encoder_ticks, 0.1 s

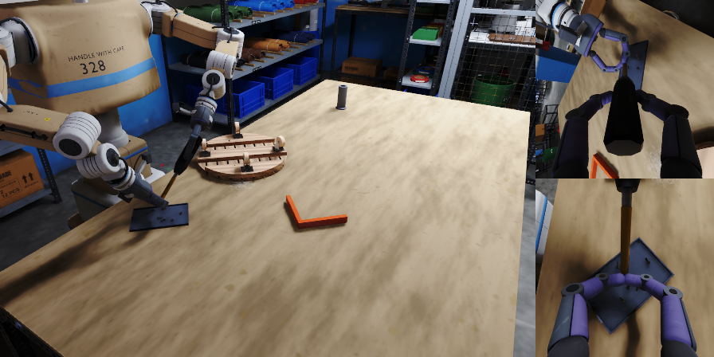R joints 73 39 -82 71 -64 18 121, 455 -202 37, 0 57 -82, 100 0 0, 0, tips 0 -7 130, 0 5 131. L joints 78 15 -89 83 -36 1 105, 452 -80 126, 13 -76 -63, -63 43 -65, 26, tips 0 21 145, 0 -21 146. Torso joints 456. Base. Camera 1130 -748 606, -45 73 -51, 85 52 0
2879,2488,1115,2858,1325,2247,3429,0,0,-7,130,0,5,131,2939,2216,1035,2994,1634,2060,3248,26,0,21,145,0,-21,146,456,0,0,2048

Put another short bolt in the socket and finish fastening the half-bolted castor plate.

2878,2488,1114,2856,1326,2248,3427,0,0,-9,130,0,7,131,2940,2218,1036,2998,1633,2058,3250,11,0,-11,128,0,23,118,456,0,0,2048
